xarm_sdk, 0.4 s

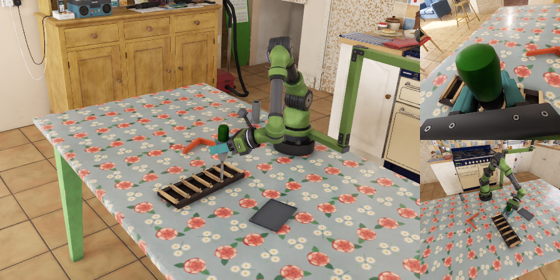R 445 61 148, 45 -78 -44, -86 -50 0, 42. Camera 1245 1129 814, -53 -73 -43, -82 58 2
arm.set_servo_cartesian([445.2, 60.7, 147.8, -179.8, -64.2, -60.0])
arm.set_gripper_position(382)

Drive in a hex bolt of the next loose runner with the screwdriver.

arm.set_servo_cartesian([444.4, 60.4, 145.1, -179.8, -64.0, -60.1])
arm.set_gripper_position(295)
